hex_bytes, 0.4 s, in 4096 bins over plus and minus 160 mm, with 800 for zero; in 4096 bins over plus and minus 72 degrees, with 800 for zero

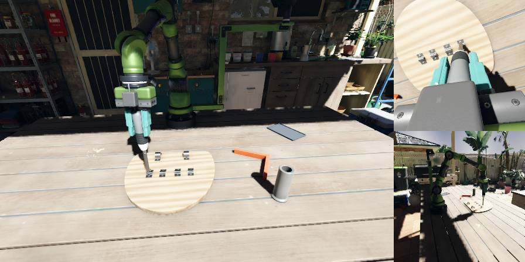R -167 238 456, -2 99 -16, -100 0 10, 32. Camera 422, -1 47 88, 100 2 0

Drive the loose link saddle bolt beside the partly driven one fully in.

6E682E81B7E47F7864FED
